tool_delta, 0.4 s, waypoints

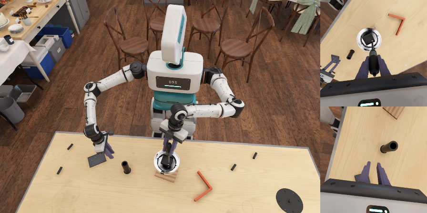R -342 1153 558, 22 97 -8, 5 -10 -99, 25. L 13 930 466, -18 95 -24, 80 0 -61, 30. Base. Camera 2026, -2 77 63, 100 3 0

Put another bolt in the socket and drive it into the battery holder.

R426483513501487575492 L500501499500499500470 B500500500
